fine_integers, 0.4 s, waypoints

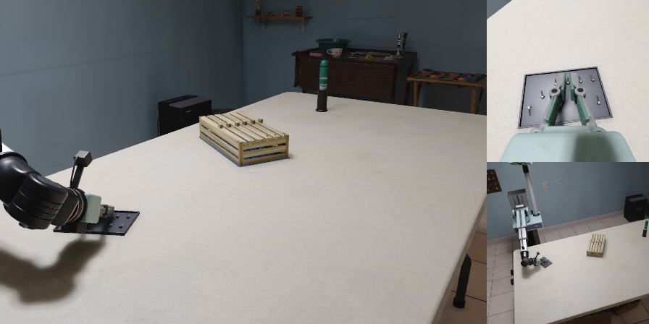R 672 153 21, -34 79 -50, 92 39 0, 6. Base. Camera 1403 -390 449, -53 77 -35, 82 57 -1
67172,15324,2090,-11980,-18175,-6897,626,0,0,0

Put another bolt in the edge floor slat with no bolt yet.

67215,15533,3283,-12002,-18214,-6881,37,-1,27,0
